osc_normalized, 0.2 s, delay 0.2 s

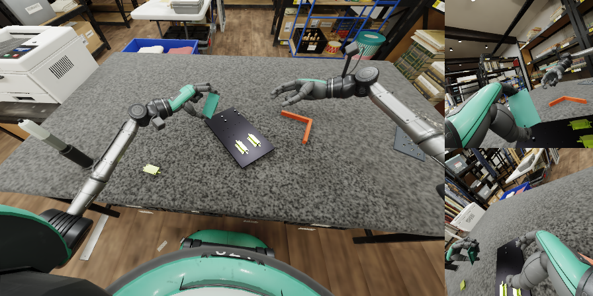R 589 -139 160, -36 85 -39, 92 27 -27, 65, tips 15 7 125, 24 87 126, 6 87 126, -10 40 66, -21 39 59. L 550 100 146, 30 -72 -63, -62 36 -70, 66, tips 15 -7 124, 24 -91 125, 6 -85 125, -10 -43 56, -22 -41 51. Base. Camera 136 8 509, 55 7 -83, 10 -99 -1

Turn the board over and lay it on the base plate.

[-0.008, 0.238, -0.008, 0.294, 0.133, -0.017, -0.56, 0.000, 0.000, 0.000, 0.000, 0.000, 0.000, 0.000, 0.000, 0.000, 0.000, 0.000, 0.000, 0.000, 0.000, 0.000, 0.033, -0.124, 0.040, -0.150, -0.084, -0.087, -0.06, 0.000, 0.000, 0.000, 0.000, 0.000, 0.000, 0.000, 0.000, 0.000, 0.000, 0.000, 0.000, 0.000, 0.000, 0.000, 0.000, 0.000, 0.000]
